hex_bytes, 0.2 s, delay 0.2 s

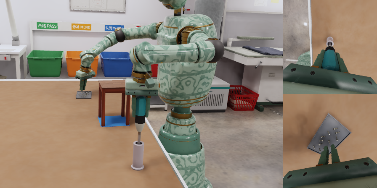R -352 541 1898, -15 98 10, -53 0 -85, 10. L 15 373 1021, 0 100 0, -100 0 -8, 34. Base. Camera 588, 1 28 96, 100 -5 0

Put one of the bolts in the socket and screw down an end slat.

800800800800800800E8B8037F460A800800800FFF800800800
